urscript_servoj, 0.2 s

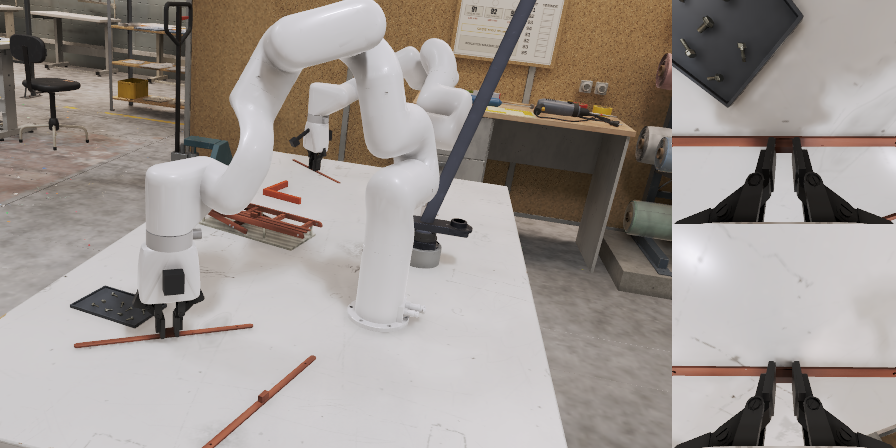R joints 77 -50 -113 118 -60 56 -50, 430 -660 31, -1 -1 -100, 73 -68 -1, 17. L joints 21 18 -52 140 28 32 -109, 405 552 33, 0 -1 -100, -82 -57 0, 17. Camera -16 1429 593, 15 -93 -35, -97 -20 10
servoj([1.3523, -0.8733, -1.9724, 2.0557, -1.0397, 0.9835, -0.8654]) # right
rq_move(207) # right
servoj([0.3685, 0.3109, -0.8998, 2.4475, 0.4924, 0.5535, -1.9037]) # left
rq_move(207) # left

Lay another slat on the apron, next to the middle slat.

servoj([1.3519, -0.8732, -1.9723, 2.0562, -1.0403, 0.9824, -0.8649]) # right
rq_move(229) # right
servoj([0.4143, 0.2647, -0.9545, 2.4515, 0.4192, 0.5781, -1.8500]) # left
rq_move(227) # left
